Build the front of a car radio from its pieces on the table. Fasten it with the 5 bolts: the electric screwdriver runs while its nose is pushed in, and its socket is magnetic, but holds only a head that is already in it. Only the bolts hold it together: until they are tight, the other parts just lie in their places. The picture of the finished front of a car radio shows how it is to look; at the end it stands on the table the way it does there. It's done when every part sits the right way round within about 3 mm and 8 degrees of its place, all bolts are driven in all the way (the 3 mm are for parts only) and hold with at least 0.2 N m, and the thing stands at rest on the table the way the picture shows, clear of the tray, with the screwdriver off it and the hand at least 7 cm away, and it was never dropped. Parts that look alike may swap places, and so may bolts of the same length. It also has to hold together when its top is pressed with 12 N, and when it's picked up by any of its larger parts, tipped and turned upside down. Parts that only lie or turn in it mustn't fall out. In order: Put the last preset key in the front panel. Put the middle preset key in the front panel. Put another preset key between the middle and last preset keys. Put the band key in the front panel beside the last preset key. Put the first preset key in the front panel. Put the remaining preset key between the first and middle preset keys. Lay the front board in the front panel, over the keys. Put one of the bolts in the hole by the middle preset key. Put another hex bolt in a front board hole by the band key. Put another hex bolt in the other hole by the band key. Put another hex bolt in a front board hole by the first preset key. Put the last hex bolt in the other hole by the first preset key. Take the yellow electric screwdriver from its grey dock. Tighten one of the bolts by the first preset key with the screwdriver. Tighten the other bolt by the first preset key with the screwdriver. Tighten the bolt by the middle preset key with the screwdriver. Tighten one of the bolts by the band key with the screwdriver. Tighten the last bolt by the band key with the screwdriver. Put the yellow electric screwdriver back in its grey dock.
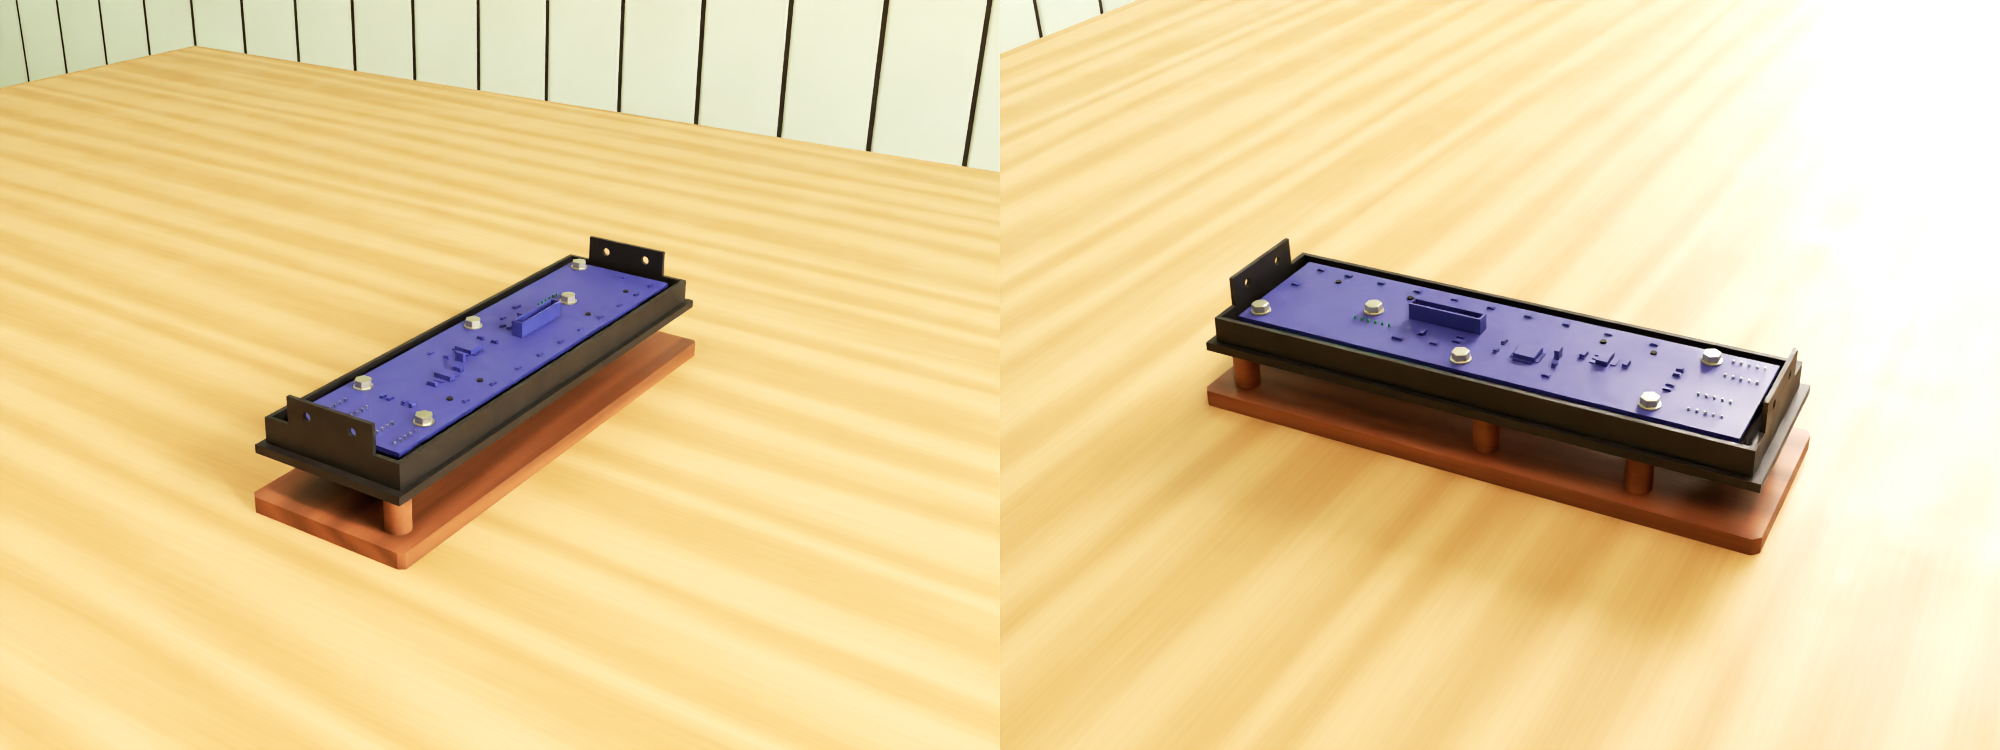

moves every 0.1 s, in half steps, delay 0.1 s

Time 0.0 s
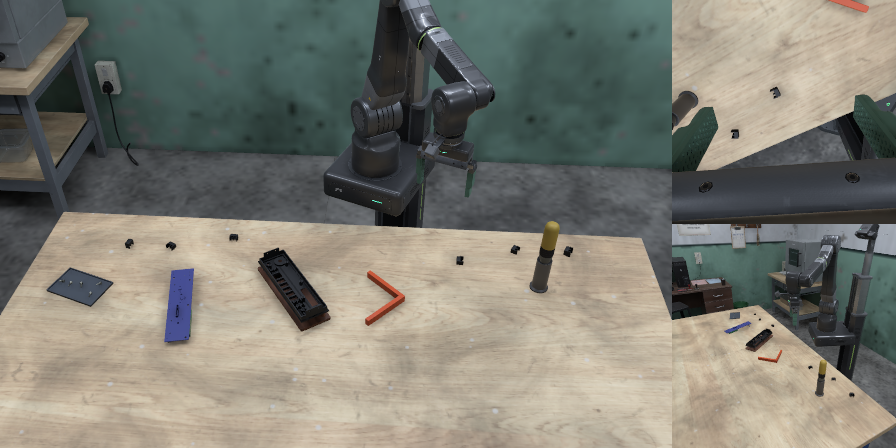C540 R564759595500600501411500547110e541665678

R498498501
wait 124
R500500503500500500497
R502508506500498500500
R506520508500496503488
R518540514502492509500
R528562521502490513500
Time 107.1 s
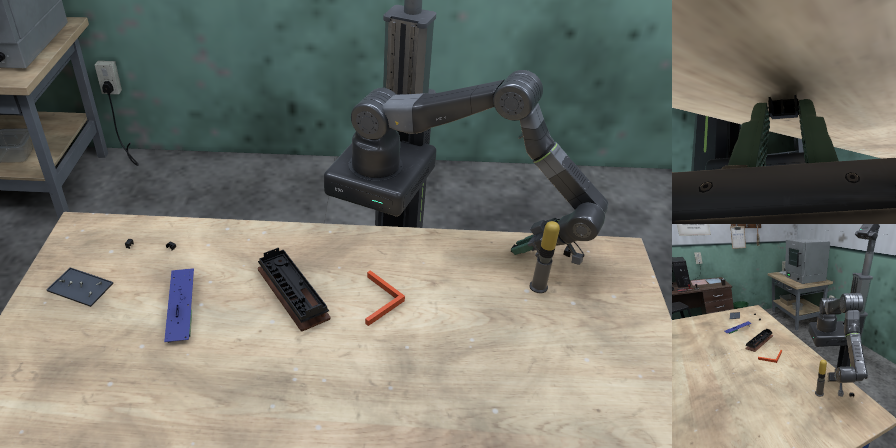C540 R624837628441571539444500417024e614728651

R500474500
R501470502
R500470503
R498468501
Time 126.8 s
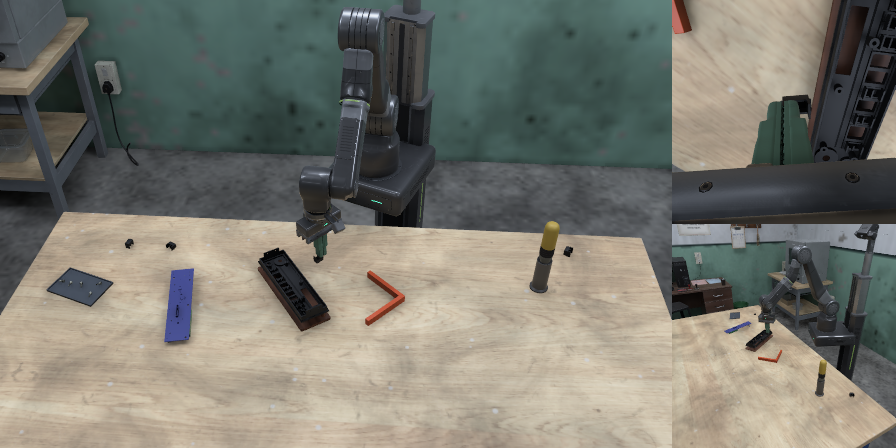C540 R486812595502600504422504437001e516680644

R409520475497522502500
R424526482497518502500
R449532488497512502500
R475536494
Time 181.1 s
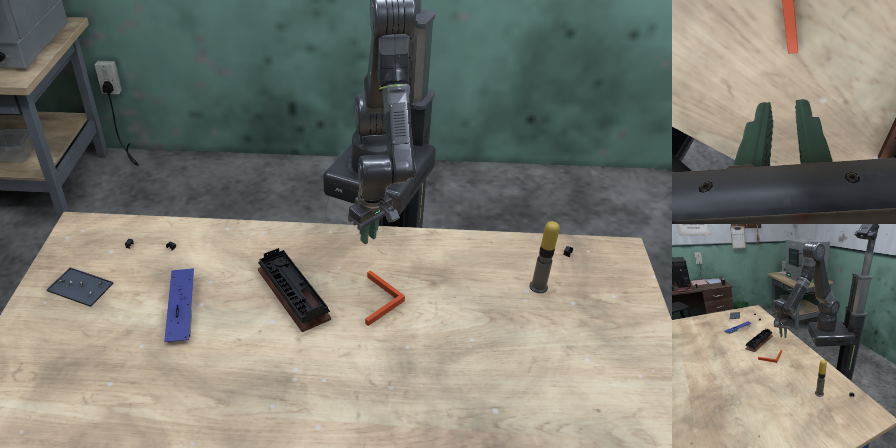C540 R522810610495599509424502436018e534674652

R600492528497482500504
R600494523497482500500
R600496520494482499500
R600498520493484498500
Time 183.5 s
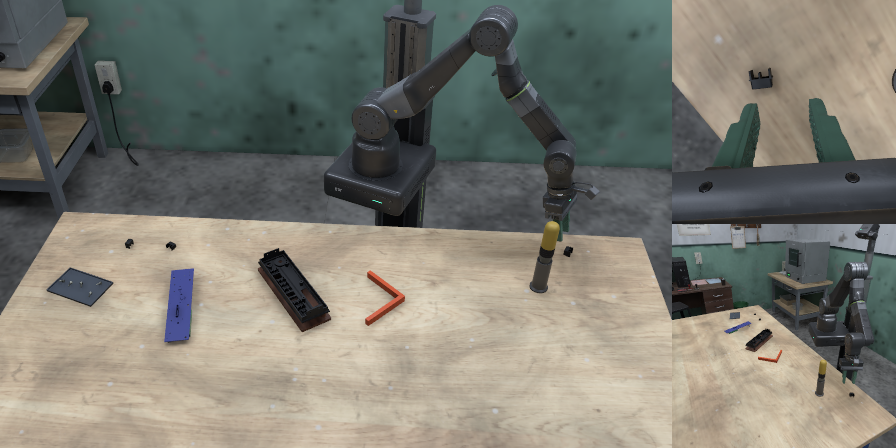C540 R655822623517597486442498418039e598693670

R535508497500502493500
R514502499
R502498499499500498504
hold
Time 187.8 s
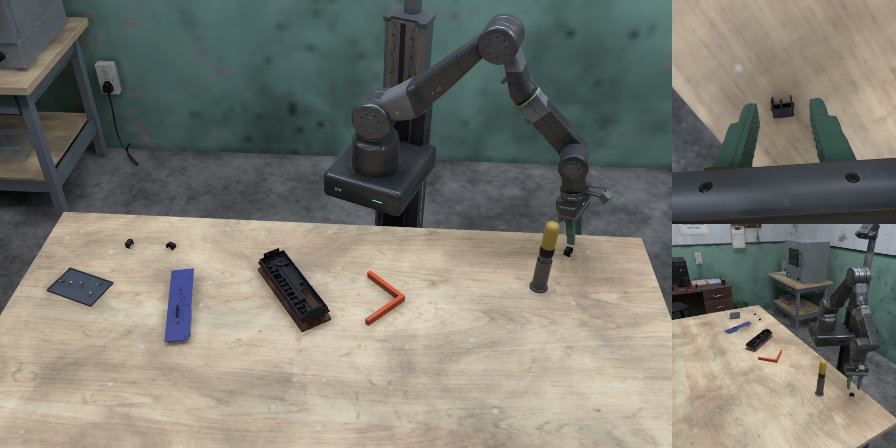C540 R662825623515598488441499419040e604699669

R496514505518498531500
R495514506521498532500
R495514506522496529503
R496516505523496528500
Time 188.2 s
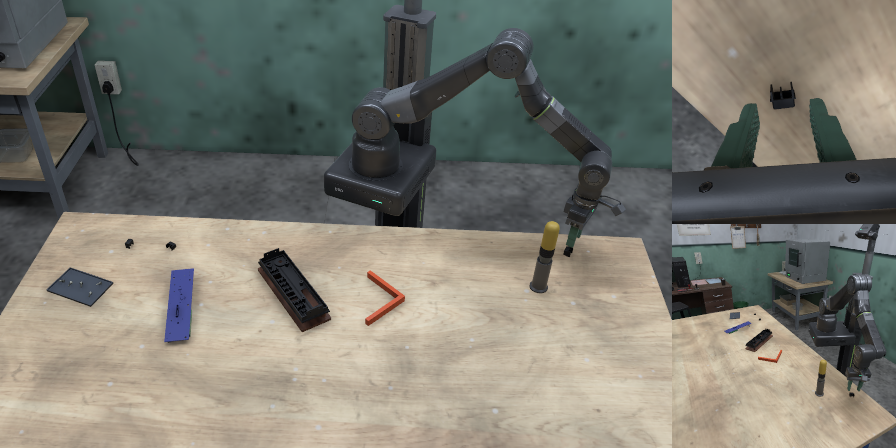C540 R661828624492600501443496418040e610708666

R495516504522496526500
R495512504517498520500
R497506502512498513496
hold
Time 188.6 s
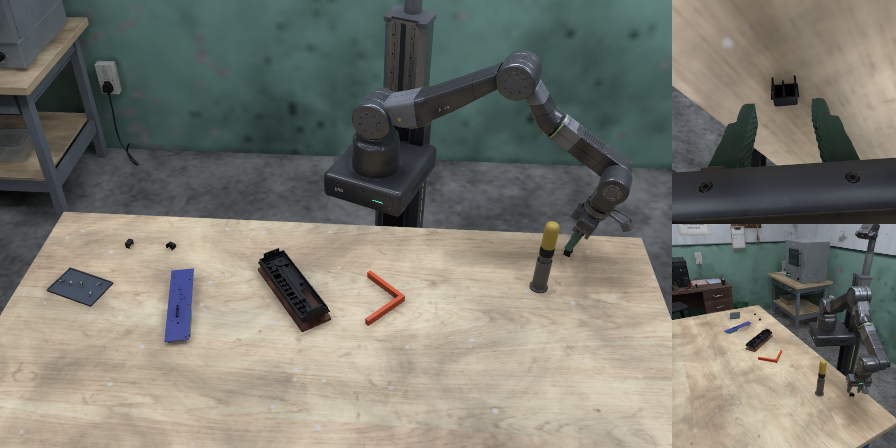C540 R661831625474595516446499416043e616721661

R497502500501500502500
hold
hold
hold
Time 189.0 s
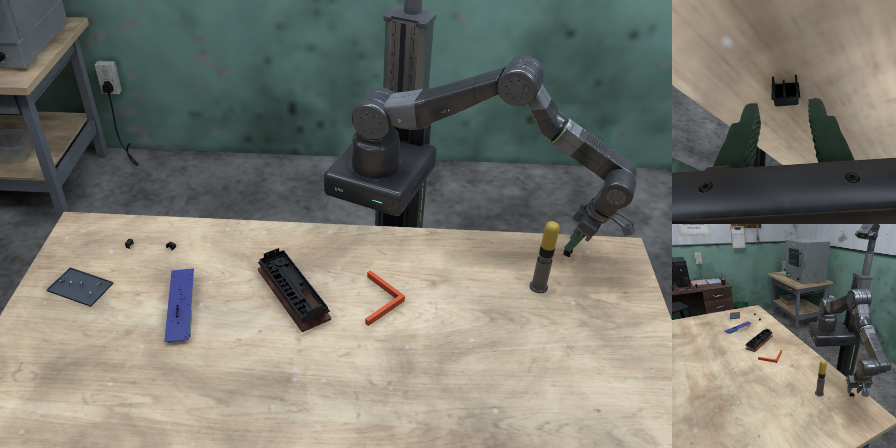C540 R661831625471594518446500416038e617723661

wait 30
R498502501
R498506501
R496514501
R494520502501500502500
R493522500
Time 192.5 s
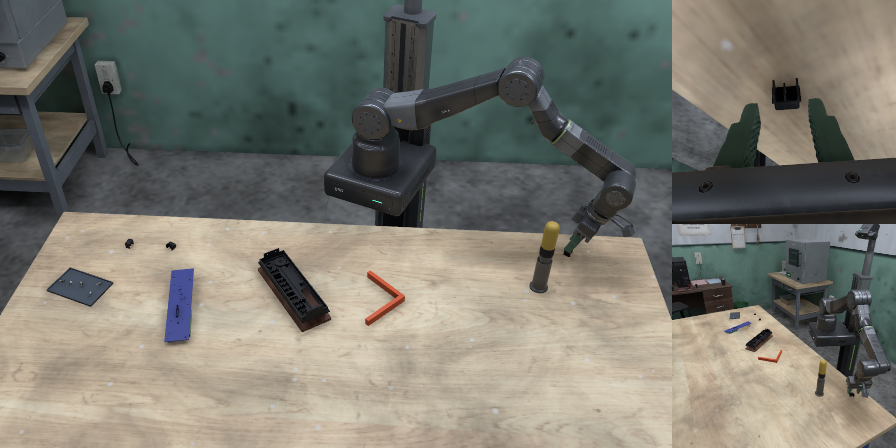C540 R661833625471594518446500416038e617724661

R494520499
R497516500
R498510501
hold
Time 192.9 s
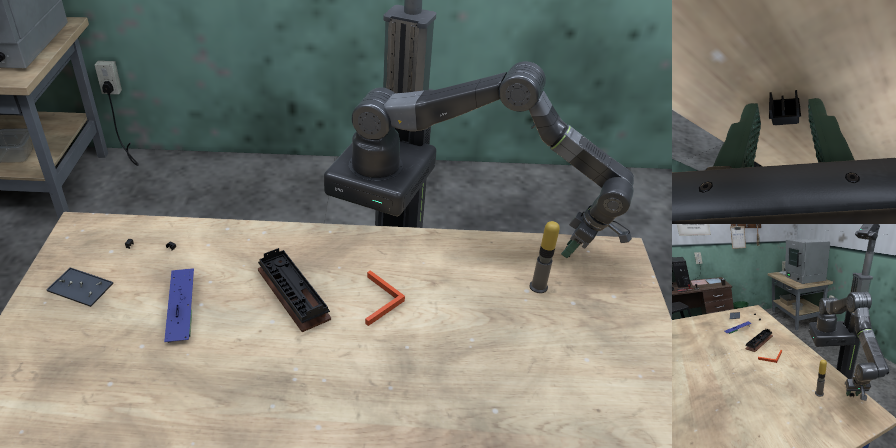C540 R660838625470594519446500416038e618727660

R497500500
R497498500500502500462
hold
hold
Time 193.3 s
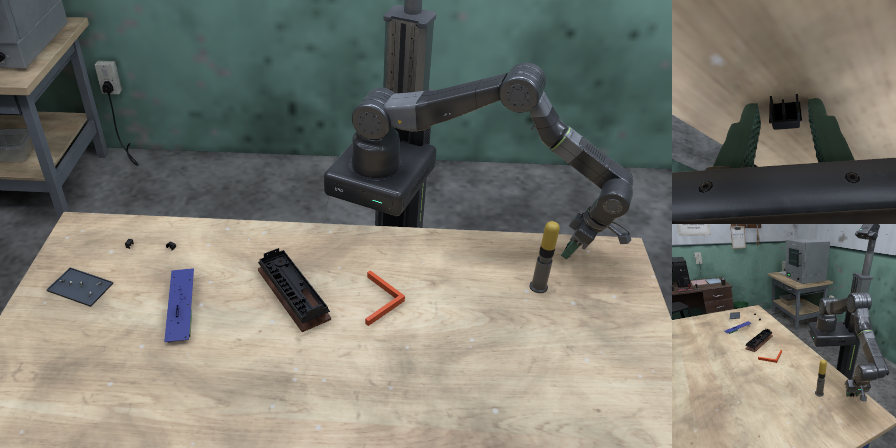C540 R660838625470594519446500416038e619727660

hold
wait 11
R500496500
R500492500
R497486500498502501500
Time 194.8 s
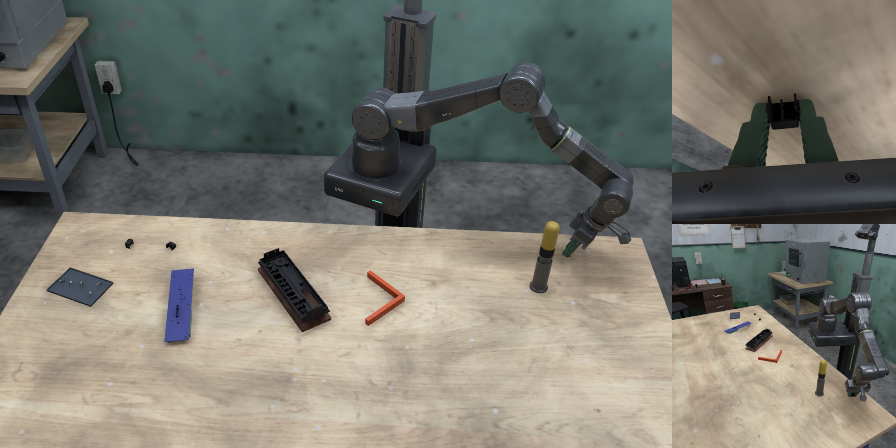C540 R660838625470594519445500416024e619727660

R497482500494504502500
R498482501485510504500
R498486501478516507500
R497488500473520508500
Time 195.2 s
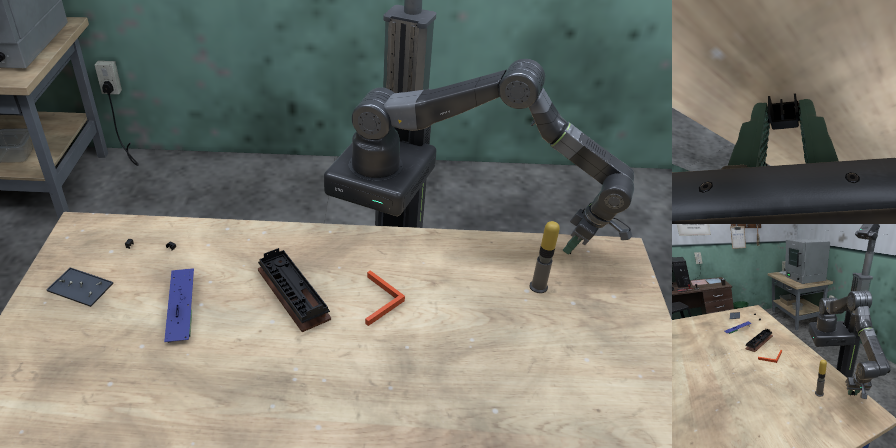C540 R660835625469594515442494419024e618725661

R499490498470522507500
R497492500470522507500
R498492501471520504500
R497492500470520503500
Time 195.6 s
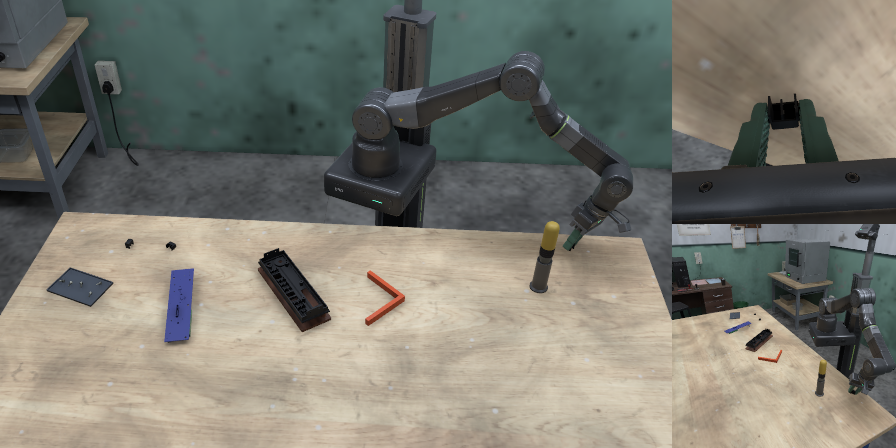C540 R660833625465594500431474432024e619722666

R497492500471520502500
R497494500470520500500
R499494498469520498500
R500494500470520497500
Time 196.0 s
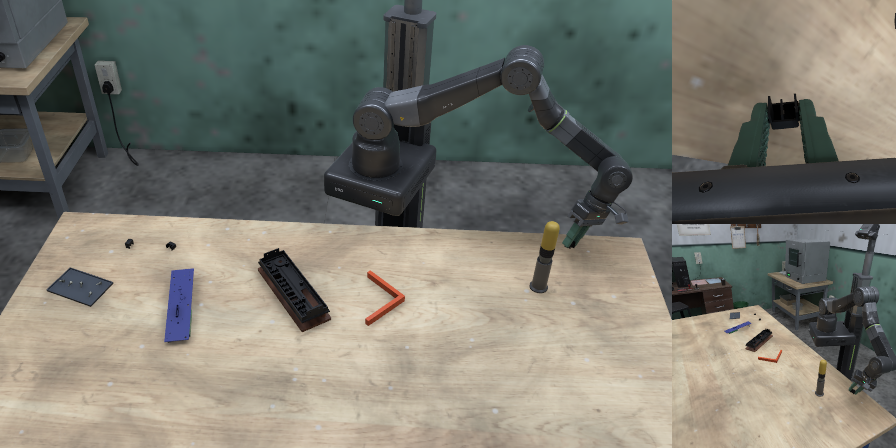C540 R660832625462591485422460451024e620721671

R500494500469520496500
R497496500469518496500
R497496500470518493500
R497498500470518490500
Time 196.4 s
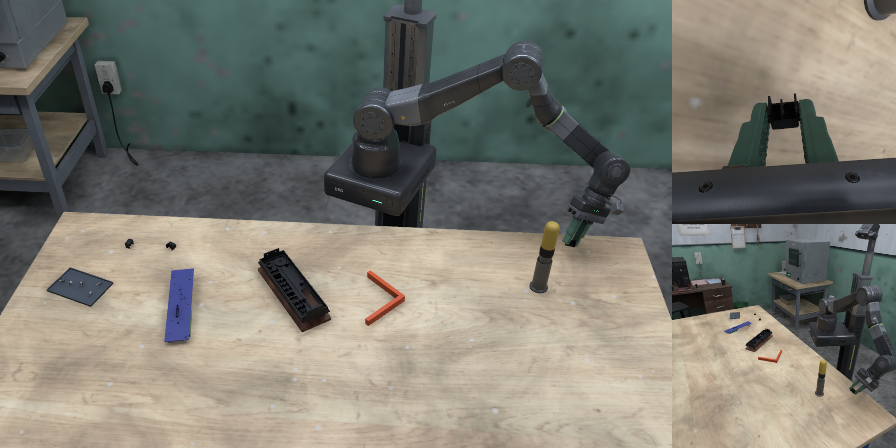C540 R660831625461587470416453474024e621720676

R498498501470516490500
R497500500470516487500
R497502500471516484500
R497500500472514483500
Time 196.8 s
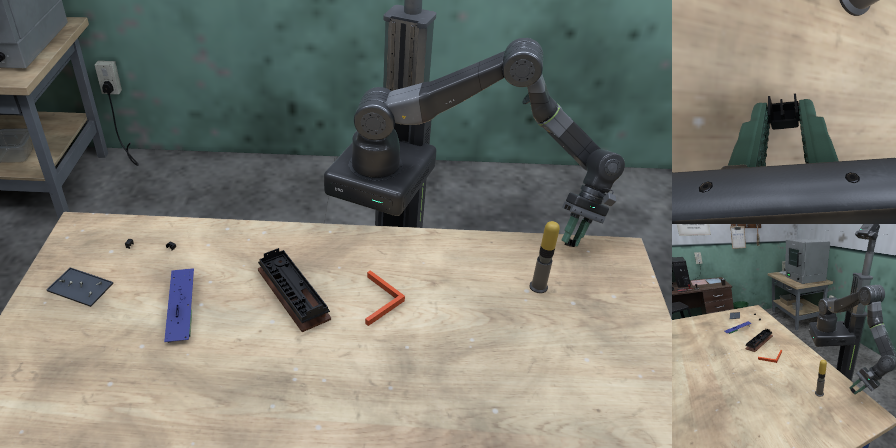C540 R660831625463581455410457496024e622720680

R497500500472514483500
R499502498473514480500
R499506498473514478500
R497508500475514476500
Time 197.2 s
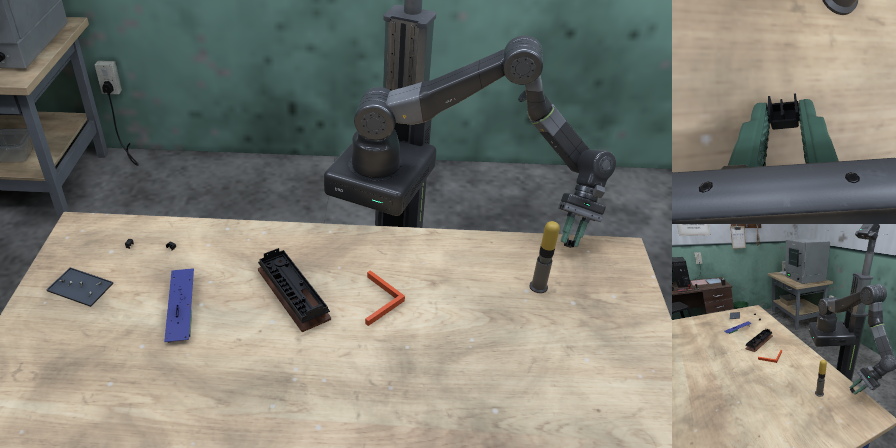C540 R660831625467575443406470515024e622720682

R497508500476512475500
R499508498479510476500
R499510498483510478500
R499512498488508484500
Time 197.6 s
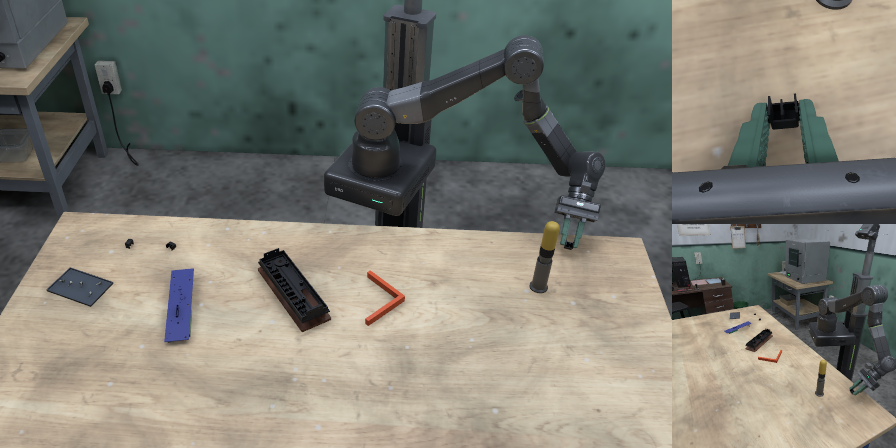C540 R660833625474569432404491527024e623720684

R499512498
R497510500
hold
hold
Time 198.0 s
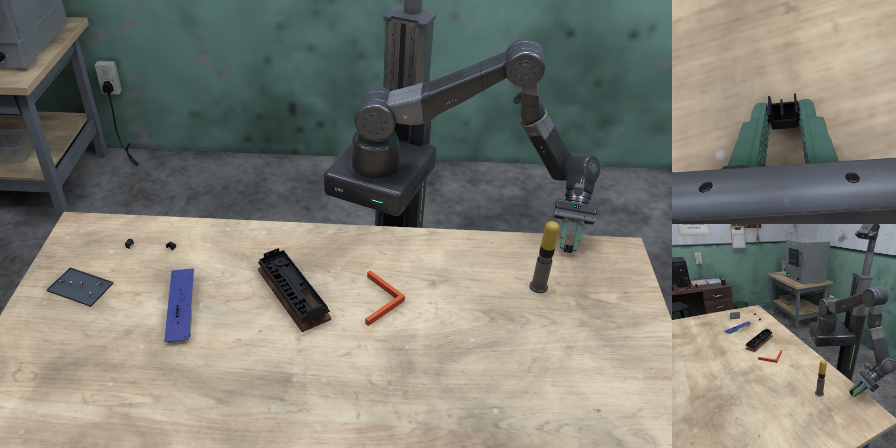C540 R660836625477567429405499531024e624723684

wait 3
R496500498
R496502498
R496504498
R499504498
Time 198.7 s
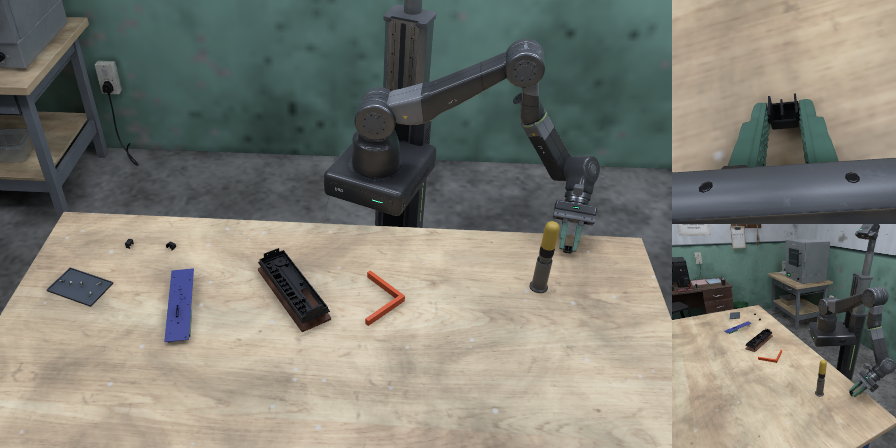C540 R660836625477567429405499531024e624723684

R499506498
R497506500
R497506500
R497506500
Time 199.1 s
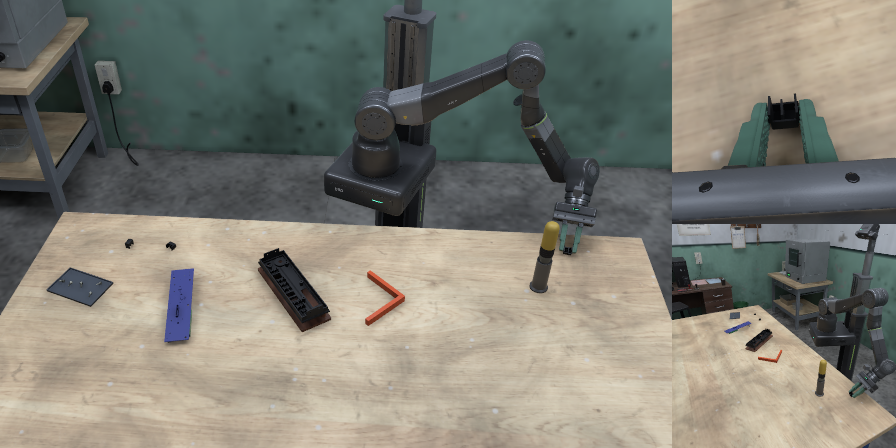C540 R660838624477567429405499531024e625724684

hold
R497498500
hold
hold
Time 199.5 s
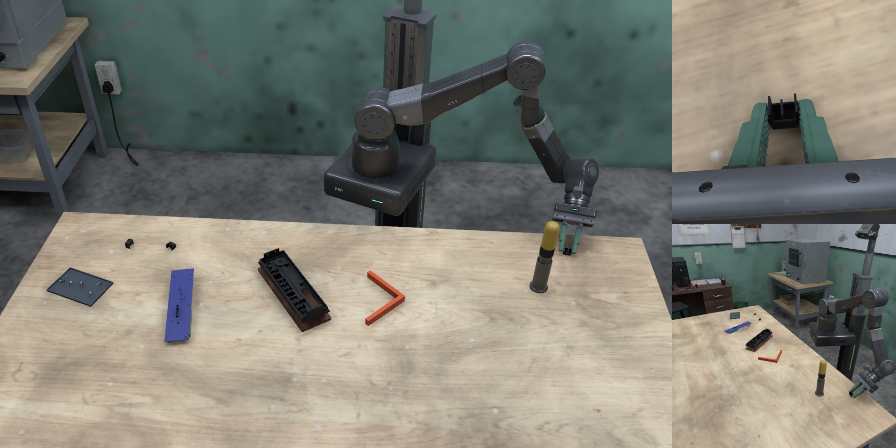C540 R660838624477566429405499531024e625724684

hold
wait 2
R498498501500500500515
hold
hold
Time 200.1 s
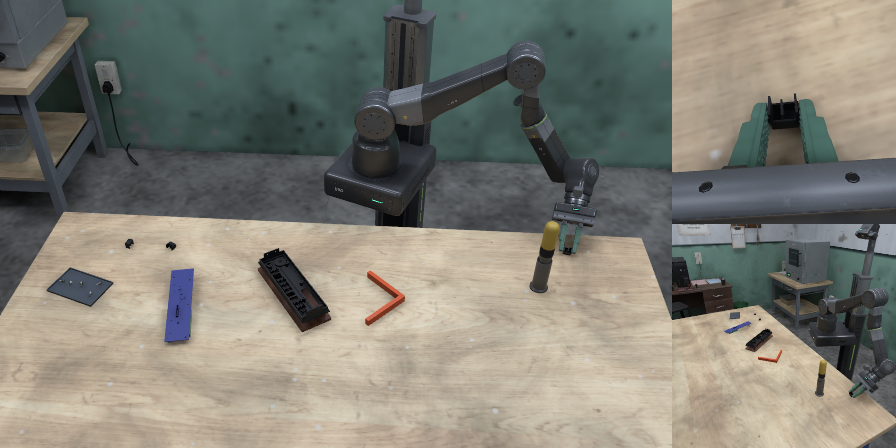C540 R660838625477567429405499531025e625724684

hold
hold
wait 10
R498488501
R501478504502500499503
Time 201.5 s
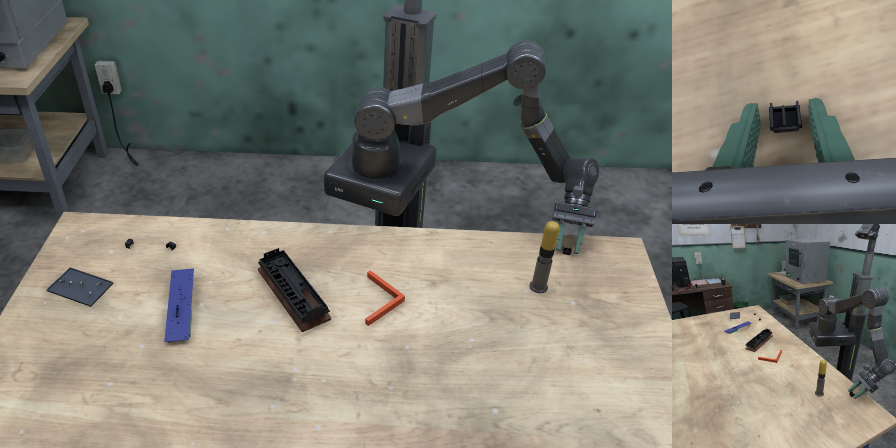C540 R660838625477567429405499531039e625724684

R502468506506502498500
R501466504512504499494
R499476498522506499500
R498490491530506500486
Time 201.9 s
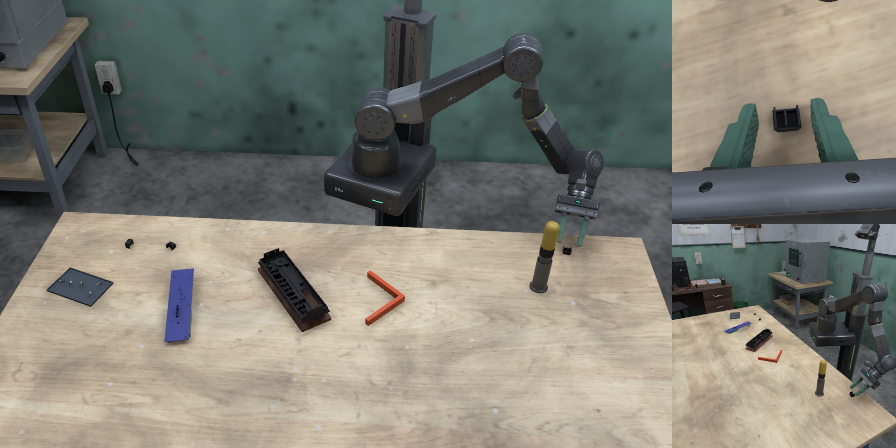C540 R660832626476571434405498532042e622719685

R499496488535506497500
R498496491535506494485
R498494491536504491500
R500496490534502489495
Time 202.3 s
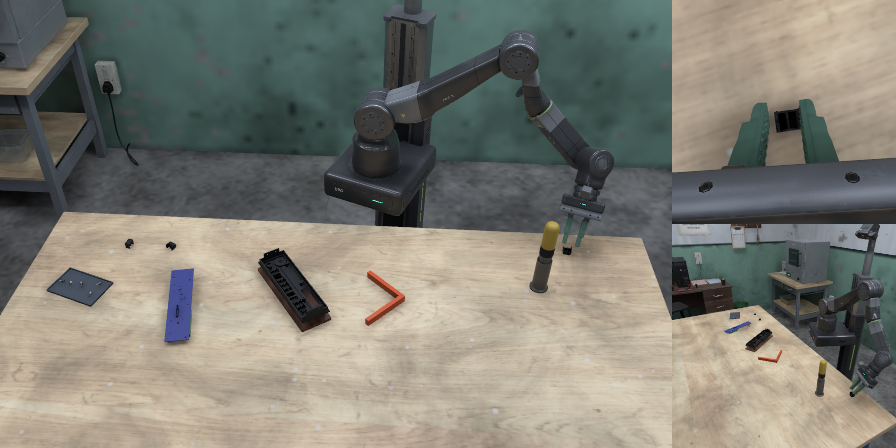C540 R660831624476587456407492535024e618714679

R498496491533502488500
R497496492535500487496
R498498491532498483500
R498498491531498482495
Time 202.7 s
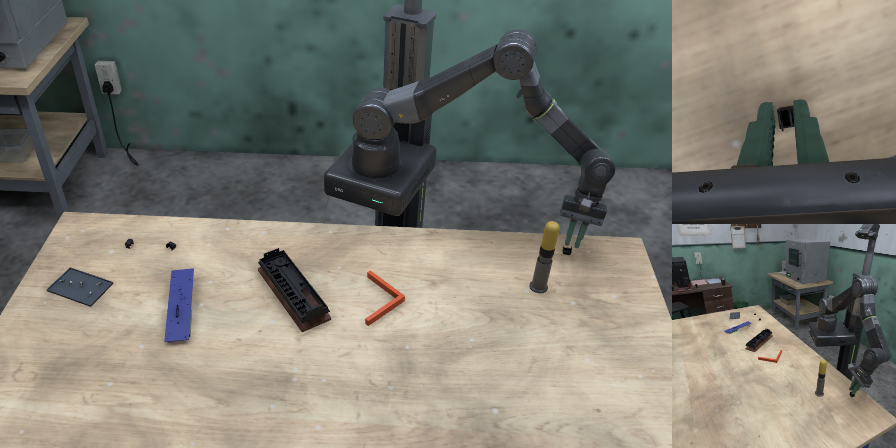C540 R661830622485597480406492533015e614711672

R498498491530498480500
R500502493526498481500
R500508500516500488500
R502512506506500495500
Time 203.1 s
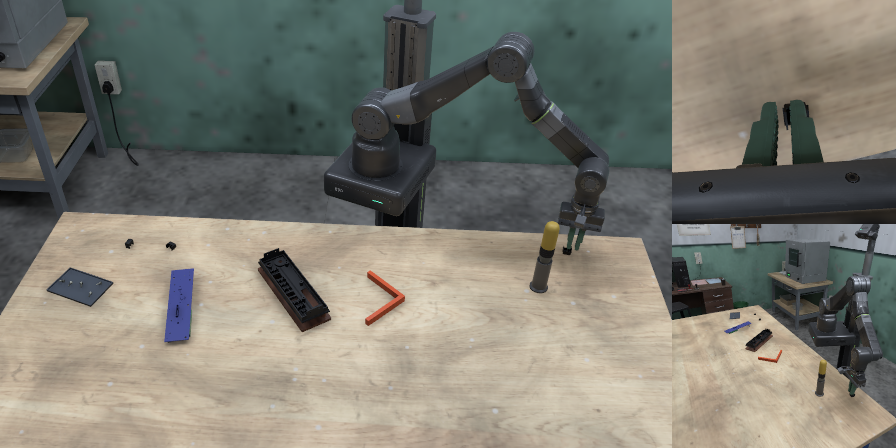C540 R661831621499600500405499531010e609708664

R499510506
hold
R498498501
hold
hold
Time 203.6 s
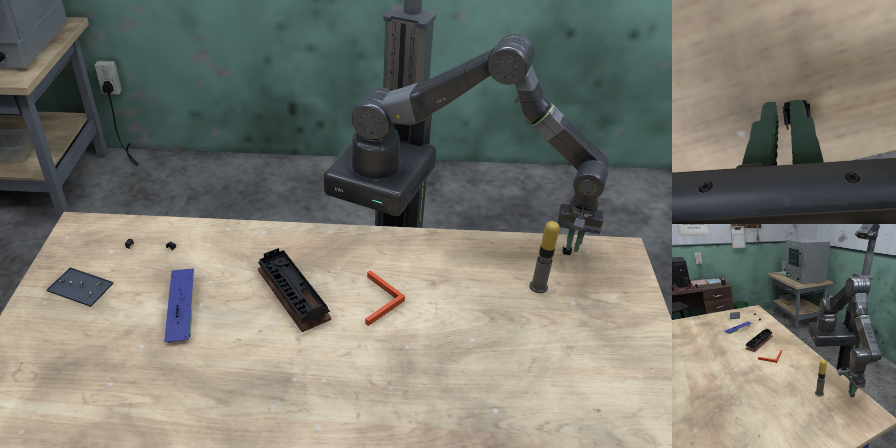C540 R661832622500600501405500531010e610709664

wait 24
R498500501
R500502503499500498500
R500502507
R502502509499498498500
R499504508
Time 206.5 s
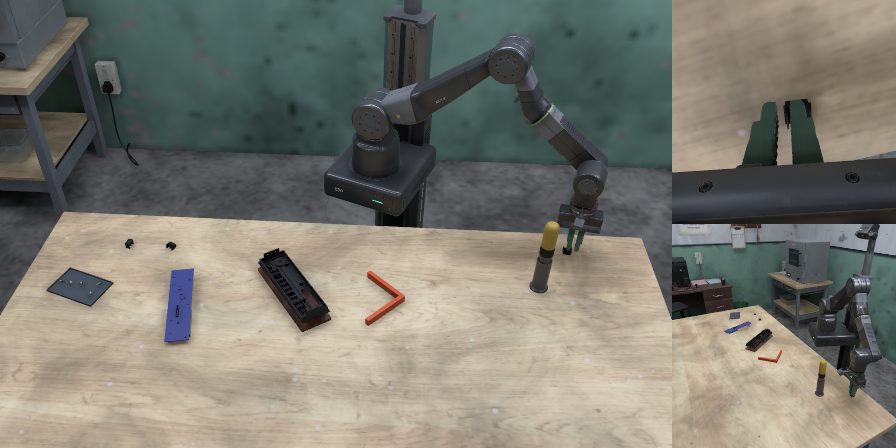C540 R662833623500600500405500531010e610709664

R499506508500498497500
R500504507
R502502509499500498500
R500504507499500498500
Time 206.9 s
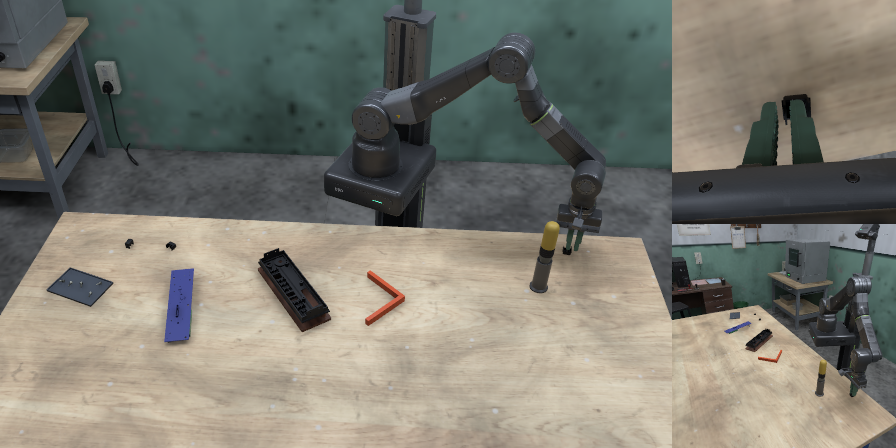C540 R662834624502600500404502529010e610709665

R500504503
R497504500
R497504500
R497504500
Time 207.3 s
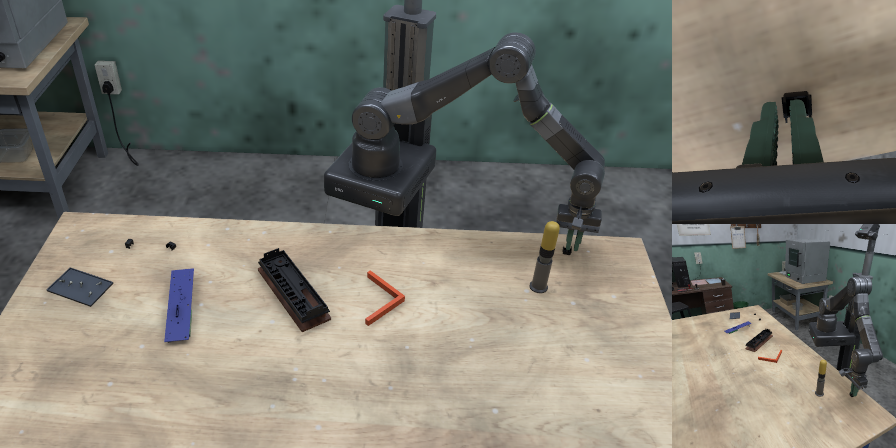C540 R662835625502600500404502529010e611710665

R499504498
R500506500
R498508501
R499498498
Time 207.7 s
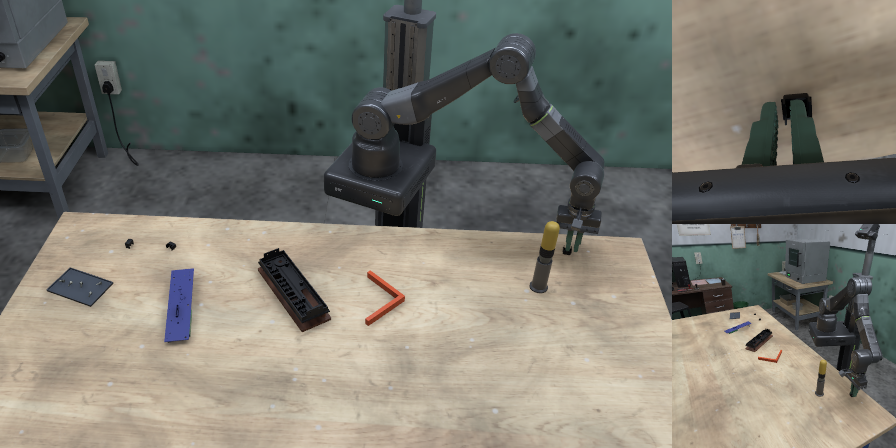C540 R662836625502600500404502529010e611710665

hold
hold
R498500501
hold
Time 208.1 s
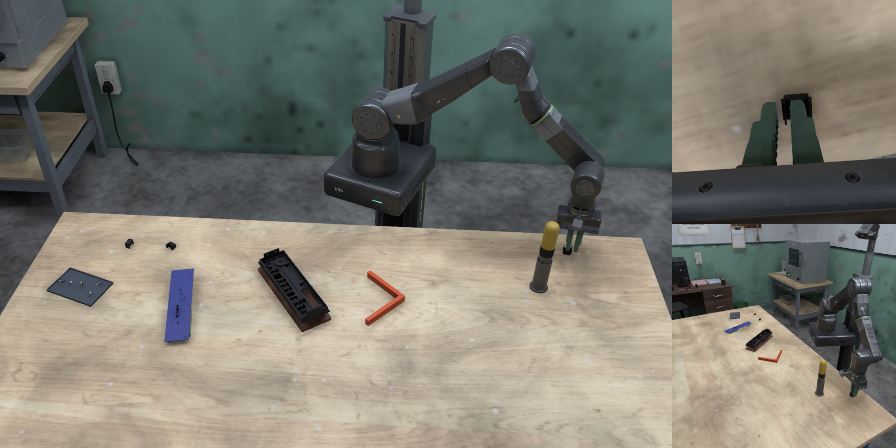C540 R662836625502600500404502529010e611710665

hold
R497500500500500500490
hold
hold
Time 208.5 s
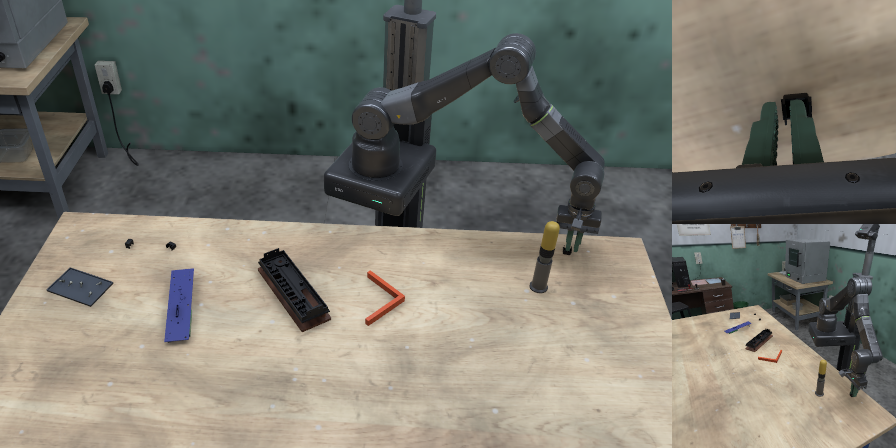C540 R662836625502600500404502529010e611710665

hold
R500500500
R500496500
R498490501
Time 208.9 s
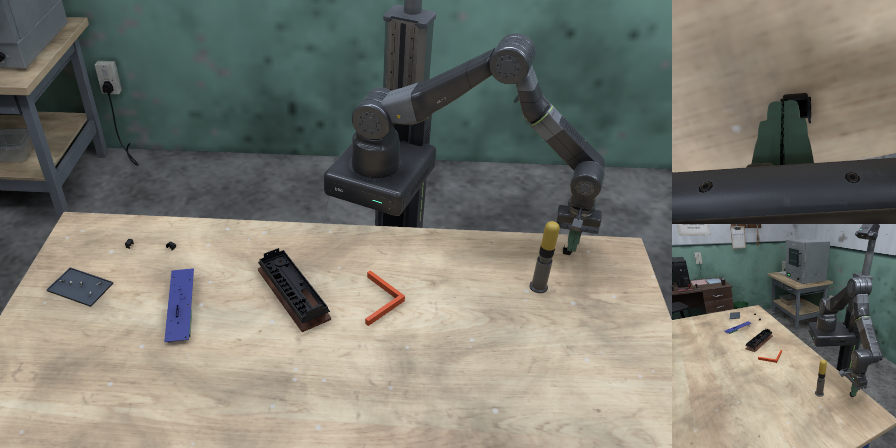C540 R662836625502600500404502529001e611710665

R497482500
R497478500
R497484500
hold
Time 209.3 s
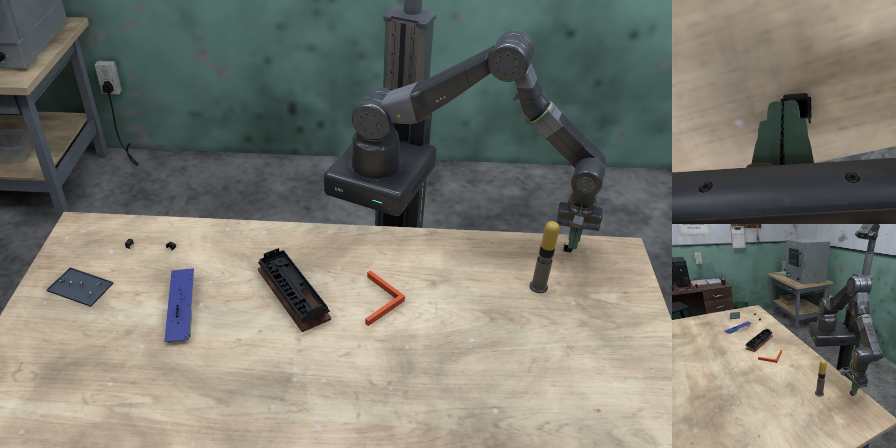C540 R662833625502600500404502529001e610708666

hold
hold
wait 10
R499492498
R499482498
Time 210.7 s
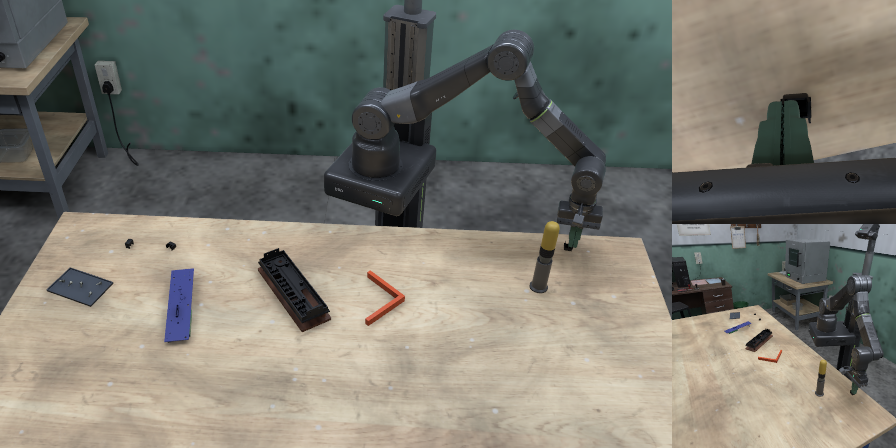C540 R662832625502600500404502529001e609708666

R490470497500498500500
R478458497500494500500
R452456493501490502500
R424462489502482506500
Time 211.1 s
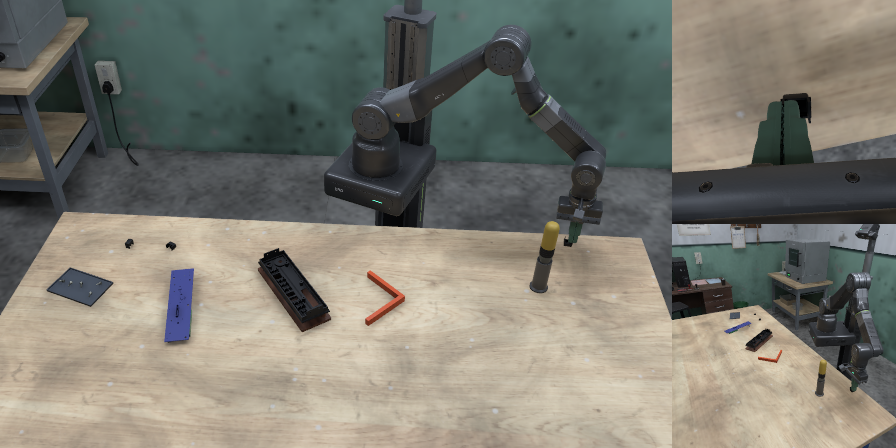C540 R660826624502600500404502527001e606704667

R406466488503478508500
R399468488505478506500
R396470488504478505500
R396474485504478505500
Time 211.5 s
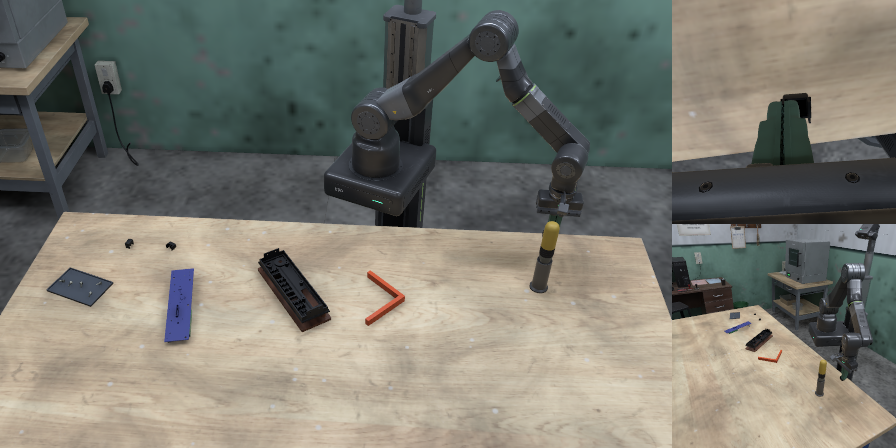C540 R642818622498600502401498513001e596693665

R395478486504480505500
R395480486505482504500
R396480488505482504500
R398480486505482504500
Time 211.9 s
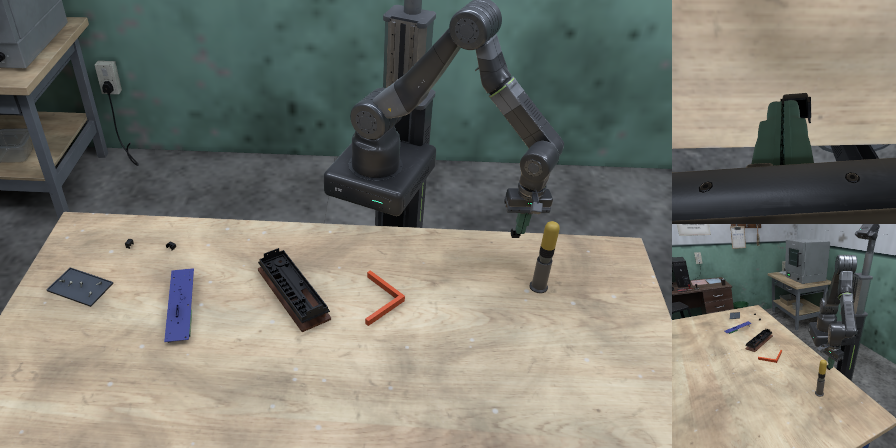C540 R619814619495600505400496497001e583685663

R398482486504482502500
R397484489504484502500
R398484491504486502500
R400482490506488501500
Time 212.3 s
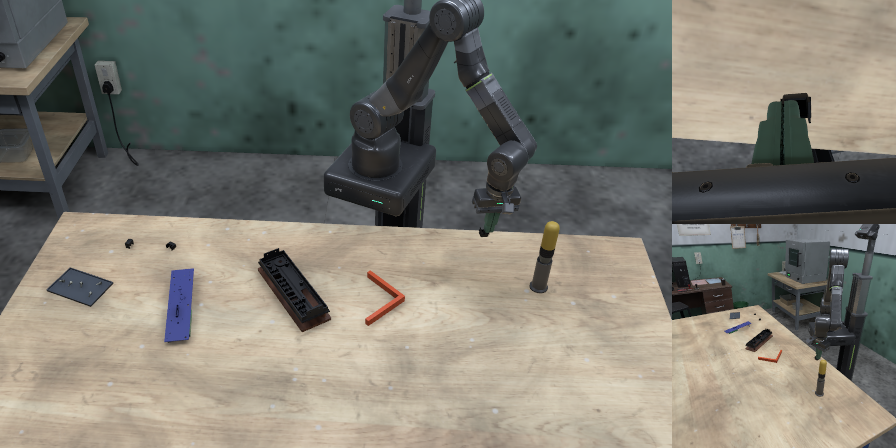C540 R597810616494600508401495484001e571679662

R399484488504490499500
R397486489503490498500
R394490489503492498500
R395492486502492499500
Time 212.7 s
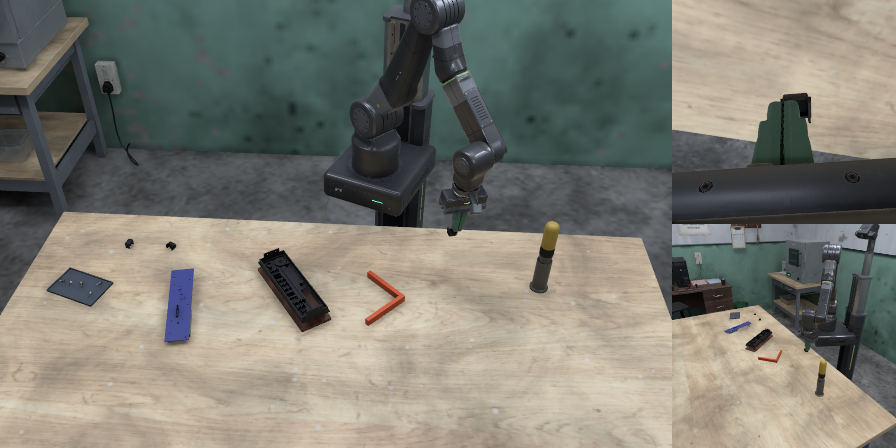C540 R575807614494599510403497475001e559675661

R395494483502494499500
R394496484502494499500
R392498486502496499500
R394500484500496497500
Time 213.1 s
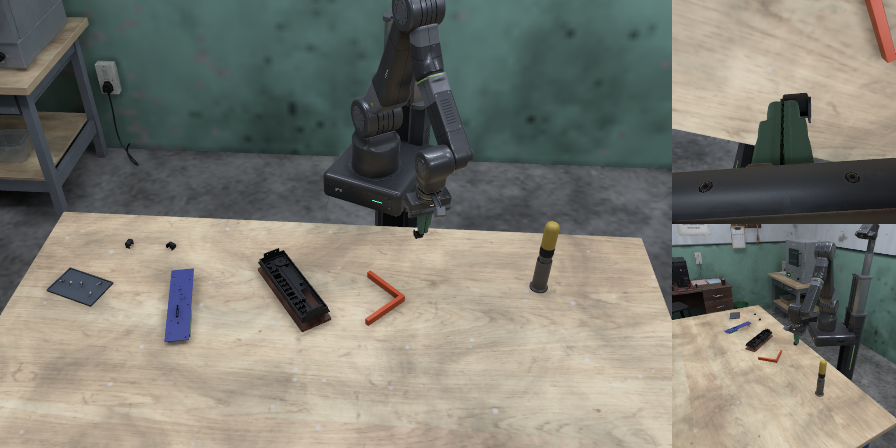C540 R552805610496599512404500471001e548673659

R395502486500496497500
R395504486500496497500
R395506486498498497500
R395510486498498497500
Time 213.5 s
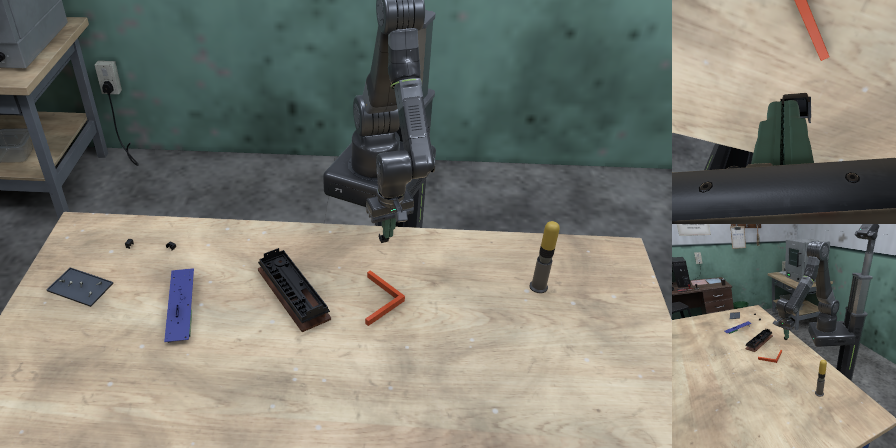C540 R529806607499599512405503468001e537673655

R396510488496496498500
R398512486496494498500
R398512486496494498500
R396514485496494501500
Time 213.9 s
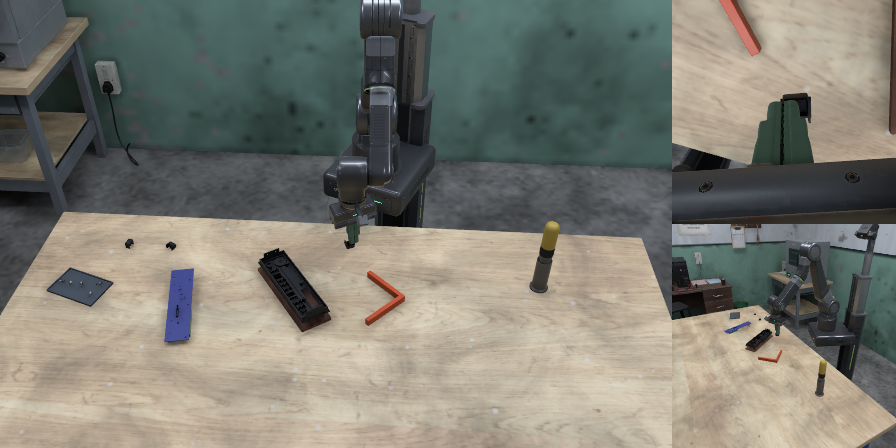C540 R507808604502599510407506465001e525675650

R395514486496492501500
R396516488494490499500
R396518488493490500500
R398518486494490502500
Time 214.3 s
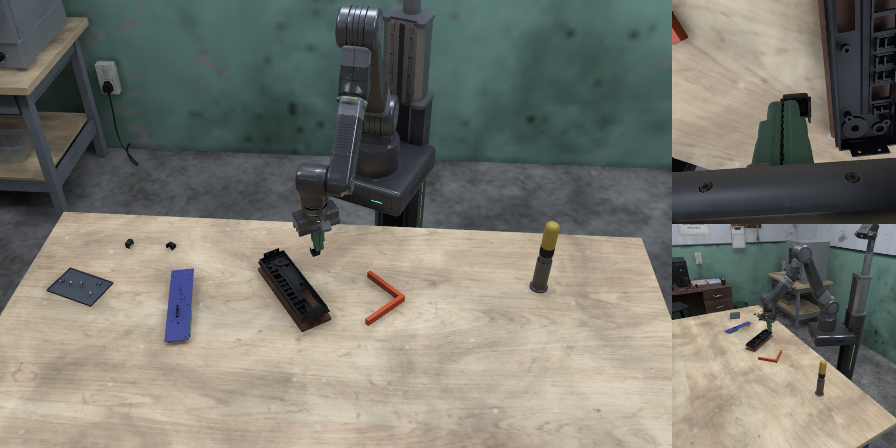C540 R484812601503600507409506459001e513679645

R410522490494490502500
R427528492494490502500
R451532494497492502500
R476536498
